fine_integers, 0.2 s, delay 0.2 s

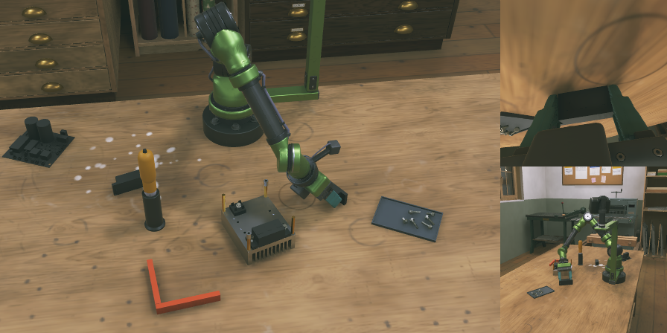R 306 184 20, -30 49 -82, -86 -52 0, 63. Camera 1372 -139 1070, -74 10 -66, 13 99 0
30562,18383,1980,-23891,13492,7613,6345

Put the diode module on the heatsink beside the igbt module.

30596,18302,3259,-24028,13587,7446,5047
